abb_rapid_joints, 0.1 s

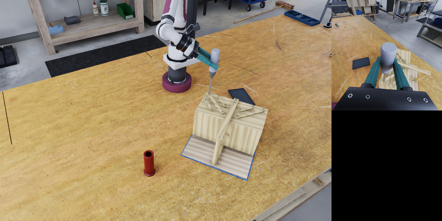R joints 45 0 125 36 90 30, 334 -36 328, 57 65 -50, 75 -66 -1, 33. Camera 1007 -669 880, -64 38 -67, 50 86 1
MoveAbsJ [44.8,0.4,125.5,36.2,90.3,30.3], vmax, fine, tool0;
g_MoveTo 32.9;

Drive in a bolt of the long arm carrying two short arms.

MoveAbsJ [44.7,0.5,125.6,36.3,90.0,30.2], vmax, fine, tool0;
g_MoveTo 0.0;
